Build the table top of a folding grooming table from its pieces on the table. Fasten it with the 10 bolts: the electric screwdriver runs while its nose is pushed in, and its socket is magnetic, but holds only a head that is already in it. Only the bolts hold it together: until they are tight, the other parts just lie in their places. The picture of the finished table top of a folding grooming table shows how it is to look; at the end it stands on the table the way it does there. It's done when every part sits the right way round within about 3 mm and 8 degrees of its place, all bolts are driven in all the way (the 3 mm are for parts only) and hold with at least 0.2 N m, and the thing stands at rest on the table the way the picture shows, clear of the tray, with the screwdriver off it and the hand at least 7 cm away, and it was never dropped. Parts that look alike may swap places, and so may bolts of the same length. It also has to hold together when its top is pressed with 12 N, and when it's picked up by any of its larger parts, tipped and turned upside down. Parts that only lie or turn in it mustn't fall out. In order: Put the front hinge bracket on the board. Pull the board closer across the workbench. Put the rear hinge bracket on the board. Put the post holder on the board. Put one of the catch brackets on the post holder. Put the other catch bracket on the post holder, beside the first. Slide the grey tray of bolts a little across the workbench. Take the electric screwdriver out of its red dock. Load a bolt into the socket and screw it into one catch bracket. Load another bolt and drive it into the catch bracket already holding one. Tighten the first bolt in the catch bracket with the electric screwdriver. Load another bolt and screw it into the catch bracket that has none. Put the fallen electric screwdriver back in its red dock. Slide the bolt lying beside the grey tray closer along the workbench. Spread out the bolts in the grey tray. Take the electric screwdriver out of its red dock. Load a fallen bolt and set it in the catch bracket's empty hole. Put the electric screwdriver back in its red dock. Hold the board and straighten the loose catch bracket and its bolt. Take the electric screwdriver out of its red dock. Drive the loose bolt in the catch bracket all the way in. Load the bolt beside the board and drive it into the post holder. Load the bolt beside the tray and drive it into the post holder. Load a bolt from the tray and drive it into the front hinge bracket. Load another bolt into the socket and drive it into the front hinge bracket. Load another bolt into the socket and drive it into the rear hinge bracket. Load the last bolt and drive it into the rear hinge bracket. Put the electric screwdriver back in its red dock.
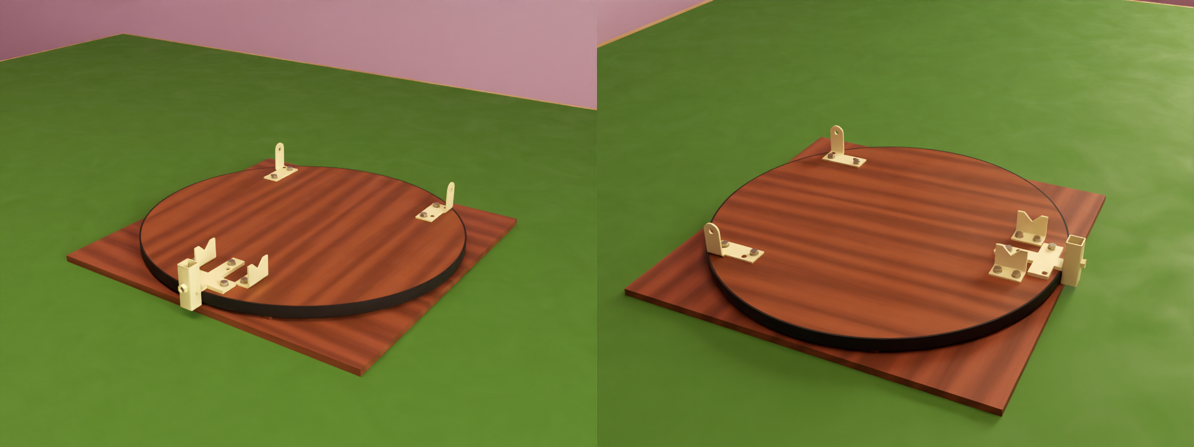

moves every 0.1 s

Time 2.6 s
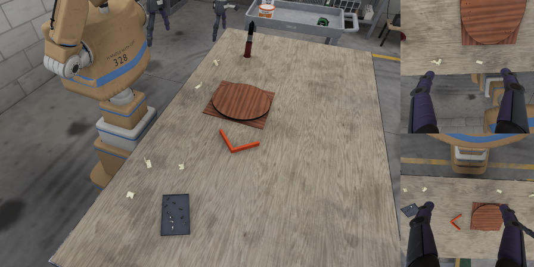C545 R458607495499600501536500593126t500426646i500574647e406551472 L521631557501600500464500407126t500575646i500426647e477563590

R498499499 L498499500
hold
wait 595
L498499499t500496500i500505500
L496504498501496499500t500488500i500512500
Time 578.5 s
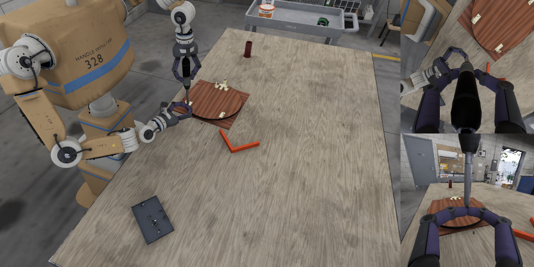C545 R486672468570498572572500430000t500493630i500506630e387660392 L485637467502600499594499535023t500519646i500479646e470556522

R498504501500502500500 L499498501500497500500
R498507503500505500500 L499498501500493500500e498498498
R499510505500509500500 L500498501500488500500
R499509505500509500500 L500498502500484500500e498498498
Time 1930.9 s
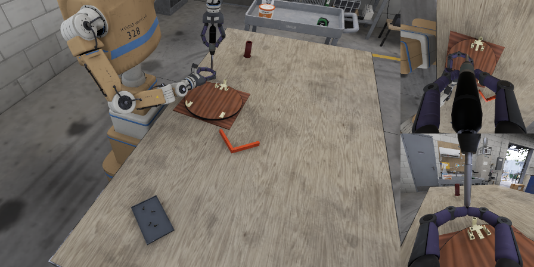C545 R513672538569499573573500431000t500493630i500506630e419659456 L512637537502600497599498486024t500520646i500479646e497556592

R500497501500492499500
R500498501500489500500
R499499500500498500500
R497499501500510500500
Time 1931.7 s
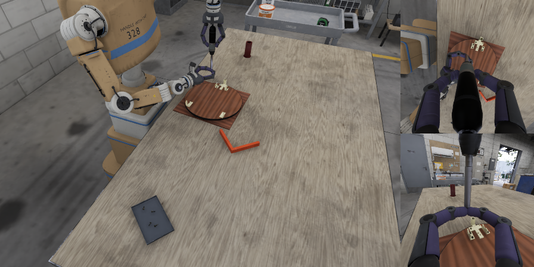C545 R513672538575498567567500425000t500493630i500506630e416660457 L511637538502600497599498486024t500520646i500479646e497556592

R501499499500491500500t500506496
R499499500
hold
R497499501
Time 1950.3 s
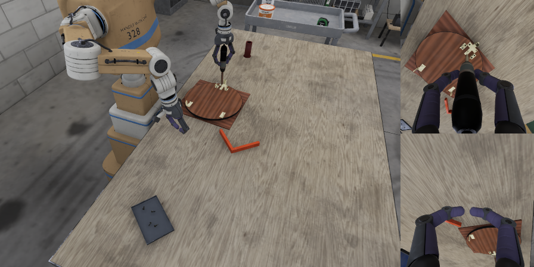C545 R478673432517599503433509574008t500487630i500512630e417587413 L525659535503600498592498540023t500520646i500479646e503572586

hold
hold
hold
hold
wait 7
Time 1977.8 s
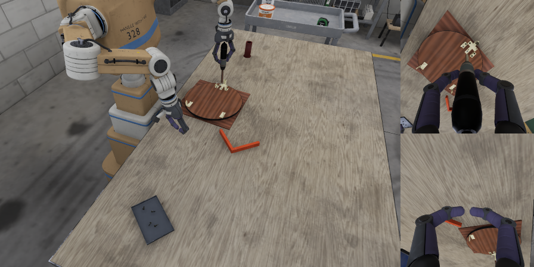C545 R478673431517599503433509574008t500487630i500512630e417587412 L525655533503600497592498540023t500520646i500480646e502571585

B500471500
B500460499
B499450499
L498498499 B499444499
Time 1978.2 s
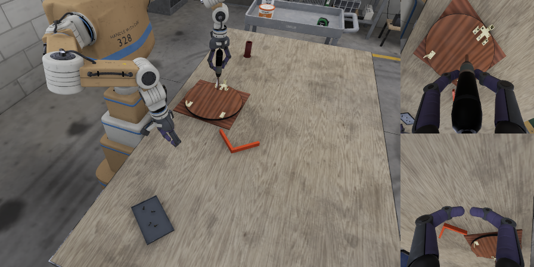C545 R470673412517599503433509574008t500487630i500512630e410587396 L518655515503600498592498539023t500520646i500480646e496570569

B500439499
B500437499
B499435499
B499438499
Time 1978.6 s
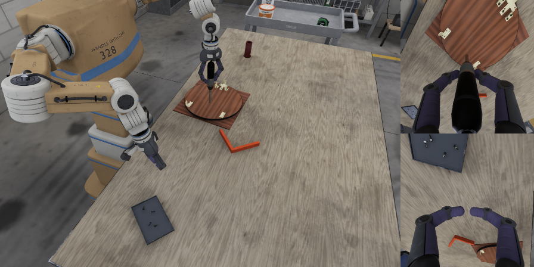C545 R460673386517599503433509574008t500487630i500512630e400587371 L508655489503600498592498539023t500520646i500480646e486570543

B500444499
B500452499
B500462500
B500471500
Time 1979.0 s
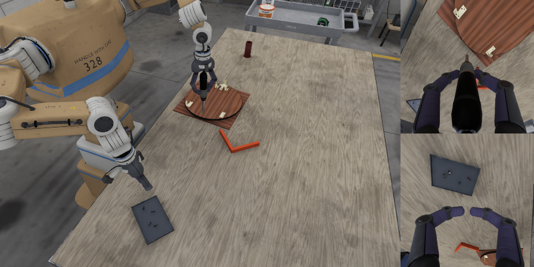C545 R453673368517599503433509574008t500487630i500512630e392587351 L501655471503600498592498539023t500520646i500480646e479571524

B500485500
hold
hold
hold
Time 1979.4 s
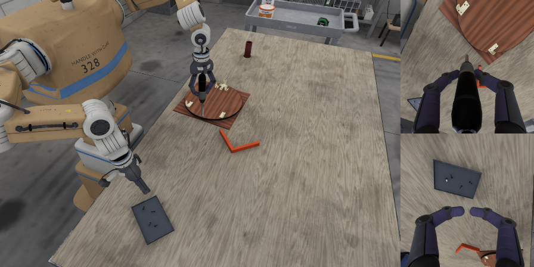C545 R452673367517599503433509574008t500487630i500512630e391587348 L500655469503600497592498539023t500520646i500480646e477570520

hold
hold
hold
hold
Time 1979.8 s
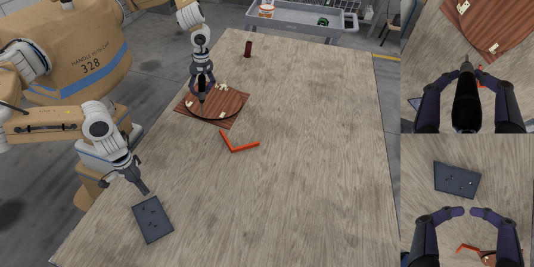C545 R452673366517599503434509574008t500487630i500512630e390587347 L500655468503600498592498539023t500520646i500480646e477570520

hold
hold
hold
hold
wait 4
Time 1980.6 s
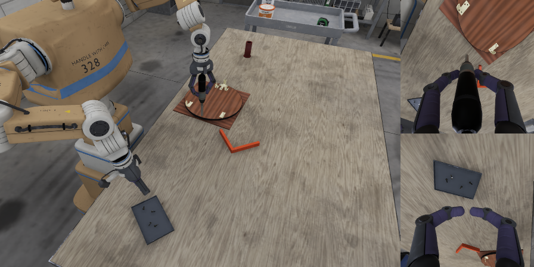C545 R452673366517599503433509574008t500487630i500512630e390587347 L500655469503600498592498539023t500520646i500480646e477570520

R501503501500504502500 L502494504500501500500
R504511499500510505500 L507488506500503500500
R507521497500517509500 L513481510500505500500
R510530495500524512500 L517474514500507500500
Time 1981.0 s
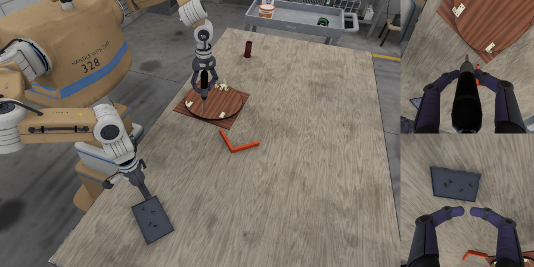C545 R453677365511599502441505581008t500487630i500512630e398590351 L502652470503600498593498536023t500520646i500480646e476568521

R513534493499528513500 L519472516500508500500
R513536493497530514500 L518474515500508500500
R510529495496525511500 L512481511500505500500
R507521498497518508500 L506488506500503500500
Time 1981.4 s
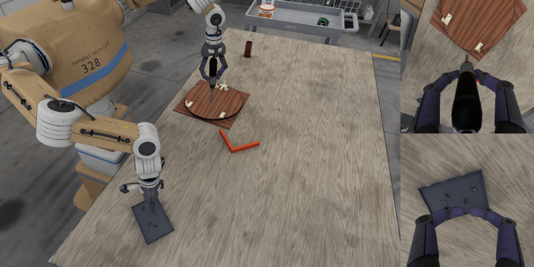C545 R458693362491600500479498598008t500487630i500512630e417600365 L510642476502600497597498526023t500520646i500480646e474563522

R503510499498510504500 L502494503
hold
hold
hold
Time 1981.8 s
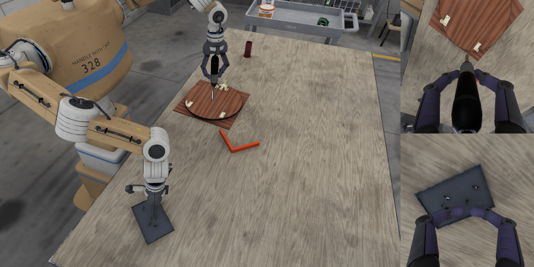C545 R460697361485599500491499600008t500487630i500512630e421604371 L512640477502600497597499524023t500520646i500480646e474563521

hold
hold
L498498502
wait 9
R497499502
R497502502500499500500
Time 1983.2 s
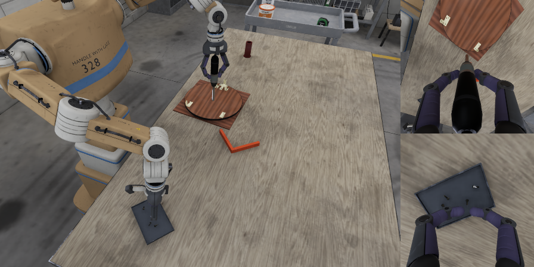C545 R460697361485599499491499600008t500487630i500512630e421604371 L512640477502600497597498524023t500520646i500480646e474563521

R496505502500498500500
R495507502499498500500
R495509501499498500500
R497508501500498500500
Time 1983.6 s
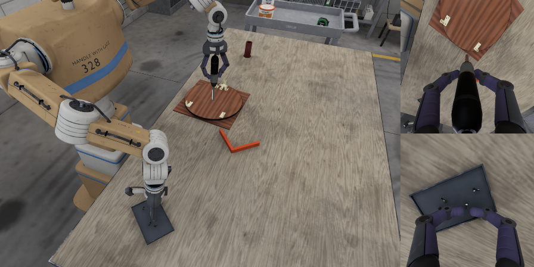C545 R459701361485599498488500599008t500487630i500512630e421606371 L512640477502600497597498524023t500520646i500480646e474563521

R498507502
R498505502
R498502502
hold
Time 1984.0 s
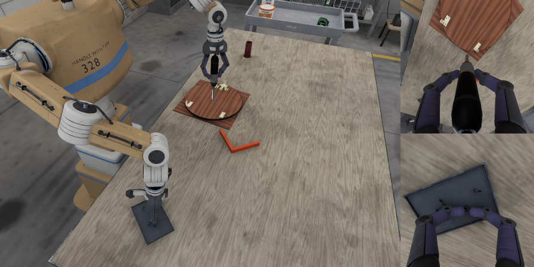C545 R459703361485599498487500599007t500488629i500512630e421608373 L512640477502600497597498524023t500520646i500480646e474563521

Ri500501501
R498501502t500504501i500496501
hold
Rt500504501
R497501502t500503501i500496501
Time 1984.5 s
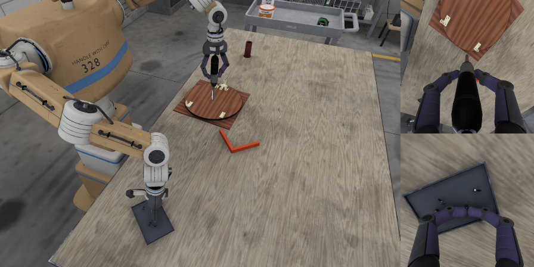C545 R459704362485599499487500599000t500492629i500508630e422608373 L512640477502600497597499524023t500520646i500480646e474563521

Rt500503501i500496501
hold
Rt500500499i500497498
Rt500503497i500493495
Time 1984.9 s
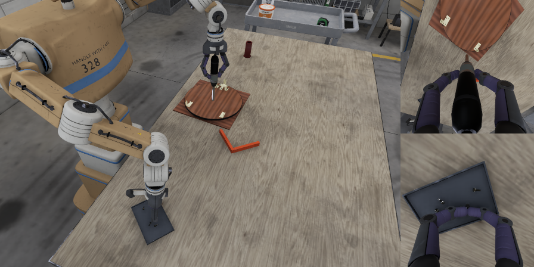C545 R460703362485599499487500599000t500493630i500507630e421608373 L512640477502600497597498524023t500520646i500480646e474563521

Rt500506495i500488492
hold
Ri500489494
Rt500506497
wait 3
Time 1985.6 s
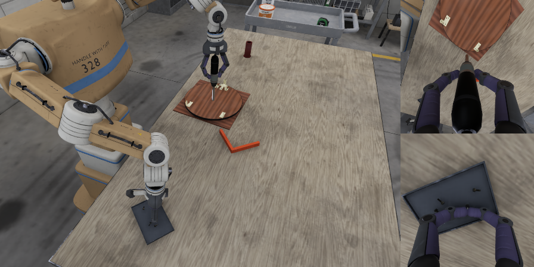C545 R459704362485599499487499599000t500493628i500507629e421608373 L512640477502600497597498524023t500520646i500480646e474563521

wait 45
R497500501 L496498500500499500500
R497498501 L491498498500496500500
R497493501 L485497495500492500500
R497487502500502499500i500489493 L478496492500488500500e496494499
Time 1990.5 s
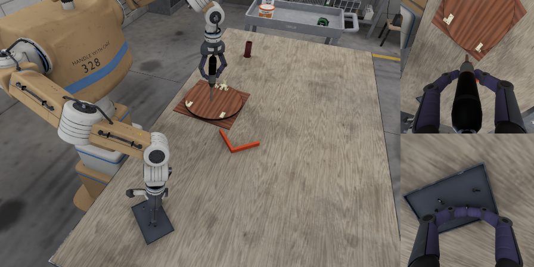C545 R459703362485599499487499599000t500493629i500507630e421607372 L509640475502600498595498530023t500520646i500480646e474562522

R498482506501505497500 L472495490500485500500
R499479514503509496500 L469495488500483500500e493492495
R500481520505514494500 L468495488500482500500
R501486524507519492500 L467495489500482501500e491492493
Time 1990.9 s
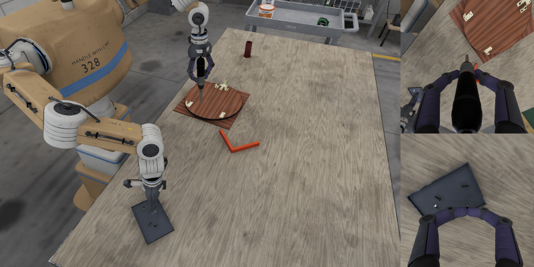C545 R460696366490599503497497600000t500493629i500506630e415602364 L498638470504600498587498550023t500520646i500480646e471558521

R503490528509522491500 L469495489500482501500
R503492531510523491500 L472495490500484500500e491494491
R504493531511523491500 L478496492499487500500
R505494532512523492500 L485497495499492501500e495498494
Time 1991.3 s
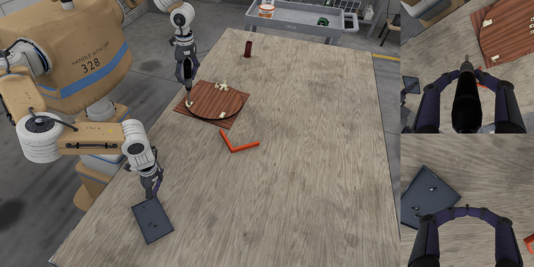C545 R462692378506599516529483594000t500493629i500506630e405605356 L486637465504600499572498570023t500520646i500480646e468555518

R505494531514522493500e482510490 L492498498500496501500
R505494531515522494500
R505493531516522494500
R504493531516522495500
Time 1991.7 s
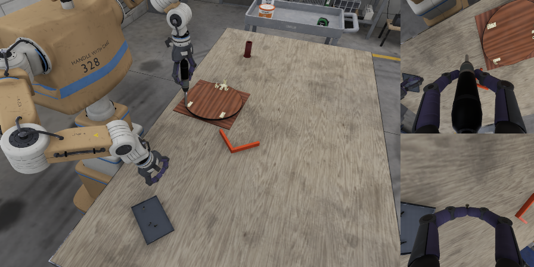C545 R465689393526591532558459571000t500493629i500506630e397610352 L483637463503600499568498574023t500520646i500480646e467555517

R504493530517522495500
R504494531518521496500
R504495530519519496500
R504496531520518497500
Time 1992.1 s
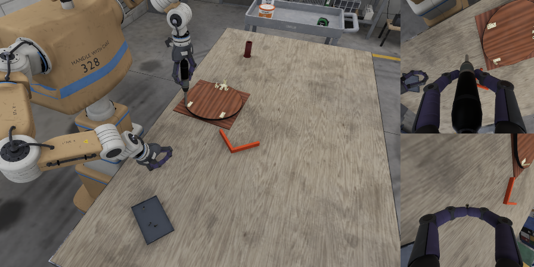C545 R467687406543579544572441536000t500493629i500506630e390618350 L483637463503600499568498574023t500520646i500480646e467555517

R504496530520518498500
R504495531521517498500
R503494532522516498500e489521504
R503494531523516499500
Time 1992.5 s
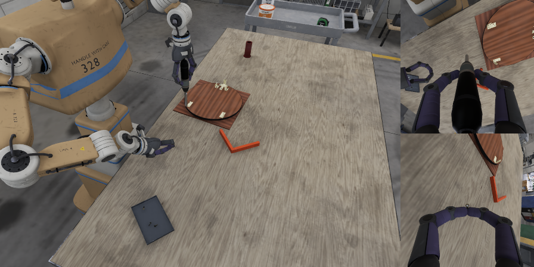C545 R469685417555566552576435502000t500493629i500506630e385627351 L483637463503600499568498574023t500520646i500480646e467555517

R504494530523514499500
R505495531524513499500
R505495532525512500500
R505495531525511501500
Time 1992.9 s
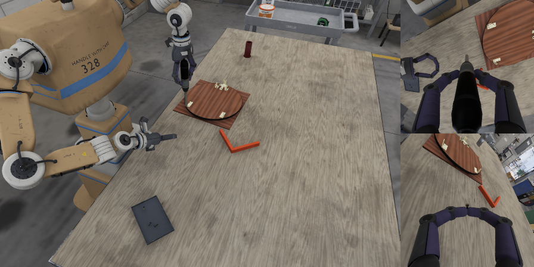C545 R471683430566546559573442464000t500493629i500506630e381638357 L483637463503600499568498574023t500520646i500480646e467555517

R505495531525510501500
R504495531525509501500
R503495530525508501500
R503495531526507501500e498524529
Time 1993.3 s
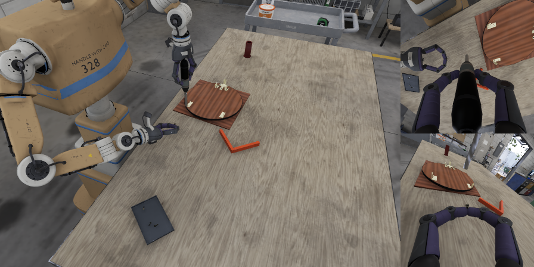C545 R473680445574522563567468433000t500493629i500506630e379650367 L483637463503600499568498574023t500520646i500480646e467555517

R505496532525505501500
R508497531522503501500
R511497528518503501500
R514496524513502500500
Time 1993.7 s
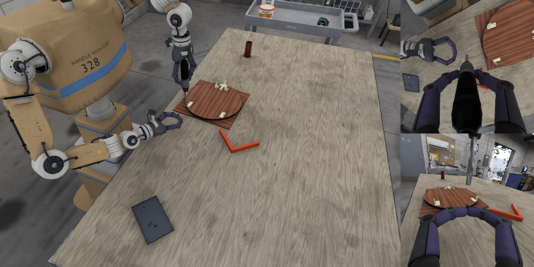C545 R477679458578502563563495422000t500493629i500506630e380659380 L483637463503600499568498574023t500520646i500480646e467555517

R514497520507501500500
R511498513
R507498508501500500500
R503498503 L498498501
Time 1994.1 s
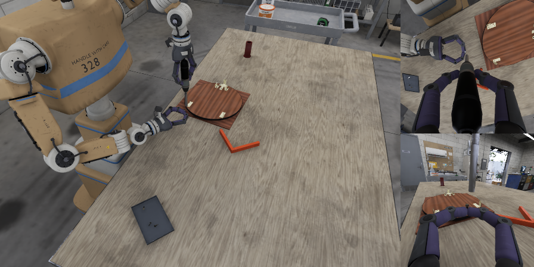C545 R482678464578498562562500422000t500493629i500506630e384661388 L483637463503600499568498574023t500520646i500480646e467555517

hold
hold
R499499501
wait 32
Ri500489492
hold
hold
hold
hold
hold
hold
hold
hold
hold
hold
hold
hold
hold
hold
Rt500505497
hold
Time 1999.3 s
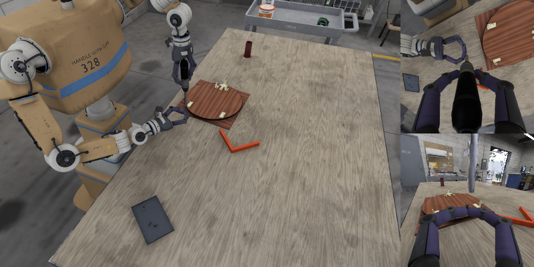C545 R483678465578498562562500422000t500493629i500506630e384661388 L483637463503600499568498574023t500520646i500480646e467555517

R500495500
R502491500
R503489500
R503489499
